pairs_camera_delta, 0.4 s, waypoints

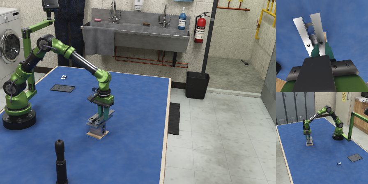R -179 126 1426, -6 91 42, 89 24 -39, 23. Camera 832, 6 -90 -42

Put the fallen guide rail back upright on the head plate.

position x=-2 y=+1 z=+1 grip=-23
